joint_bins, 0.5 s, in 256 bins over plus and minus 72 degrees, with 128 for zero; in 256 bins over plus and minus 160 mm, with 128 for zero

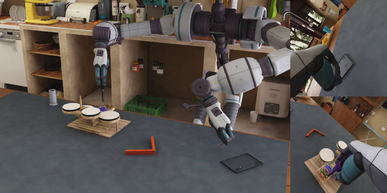R joints 25 78 9 119 77 -64 8, 610 -459 974, -1 -1 -100, 94 34 -1, 25, tips 22 36 153, 33 81 154, 9 82 154. L joints 120 35 -114 104 55 -103 110, 715 224 835, -20 32 -93, -72 -69 -9, 0, tips 24 -50 133, 28 -66 135, 9 -55 85. Torso joints 419. Base. Camera 2017 472 1547, -84 -41 -37, -44 90 0

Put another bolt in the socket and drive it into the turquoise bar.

128 128 128 128 128 128 128 22 128 128 128 128 128 128 128 128 128 134 118 121 131 120 130 105 0 128 128 128 128 128 128 128 128 128 129 128 128 128
